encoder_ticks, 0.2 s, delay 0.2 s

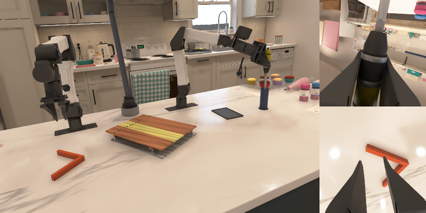R joints -14 -16 115 71 90 -2, 252 -350 131, 17 -4 -99, 22 98 0, 30. L joints -49 -6 111 8 90 1, 354 644 232, 60 71 -38, -77 64 -1, 32. Camera 1169 -317 412, -88 38 -30, 41 91 -7
1885,1869,3356,2854,3070,2030,30,1485,1975,3309,2135,3076,2054,32

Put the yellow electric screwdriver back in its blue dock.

1885,1869,3356,2854,3070,2030,30,1484,1987,3418,2014,3074,2054,22
